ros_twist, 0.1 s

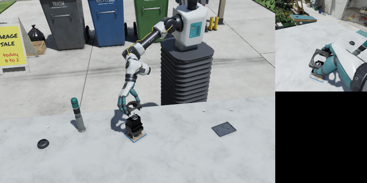R 527 -620 962, 47 17 -87, 35 -94 0, 70, tips 15 7 125, 21 92 126, 4 93 125, -13 92 122, -27 88 109. Base. Camera 1459 -869 1750, -78 24 -58, 33 94 -6

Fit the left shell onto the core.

twist: {linear: {x: -0.013, y: 0.007, z: -0.084}, angular: {x: 0.08, y: 0.05, z: 0.00}}
gripper: {position: 0.056}
thumb: {thumb_x: 0.000, thumb_y: 0.000, thumb_z: 0.000}
index: {index_x: 0.000, index_y: 0.000, index_z: 0.000}
middle: {middle_x: 0.000, middle_y: 0.000, middle_z: 0.000}
ring: {ring_x: 0.000, ring_y: 0.000, ring_z: 0.000}
little: {little_x: 0.000, little_y: 0.000, little_z: 0.000}
cmd_vel: {linear: {x: 0.000, y: 0.000}, angular: {z: 0.00}}
